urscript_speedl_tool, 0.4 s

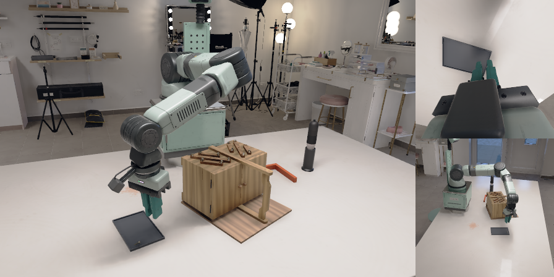R -131 461 688, 6 99 12, 86 1 -50, 12. Camera 549, 1 35 94, 100 -2 0

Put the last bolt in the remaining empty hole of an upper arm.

speedl(in_tool([-0.062, -0.038, 0.104, -0.05, -0.19, 0.33]), a=5)
rq_move(222)
